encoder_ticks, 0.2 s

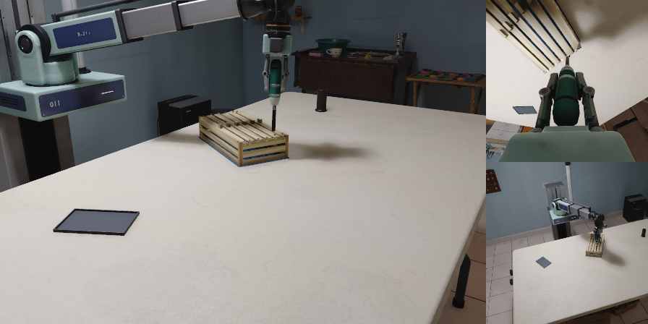R joints -16 100 153 153 -5 -101 80, 778 193 211, 1 -8 -100, 90 43 -3, 30. Torso joints 580. Base. Camera 1405 -873 449, -53 77 -35, 82 57 -1
1866,3182,153,153,1996,904,2956,30,580,0,0,2048

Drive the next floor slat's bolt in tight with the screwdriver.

1881,3183,151,151,2038,918,2948,0,580,0,0,2048
